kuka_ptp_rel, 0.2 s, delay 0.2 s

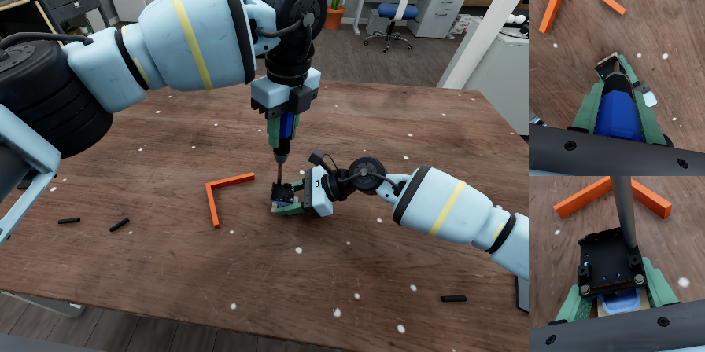R joints 95 27 -83 80 -64 42 -63, 557 16 779, 0 82 -57, 100 0 0, 52. L joints 125 9 -82 70 -89 100 -73, 578 27 963, 0 0 -100, 72 -69 0, 33. Torso joints 358. Base. Head 8 48. Camera 210 11 1257, 66 9 -74, 14 -99 0

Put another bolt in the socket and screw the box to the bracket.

R: GRIP(41.5)
L: PTP_REL {A1 0.98, A2 -0.44, A3 0.41, A4 -1.13, A5 0.51, A6 0.87, A7 -0.51}
L: GRIP(0.0)
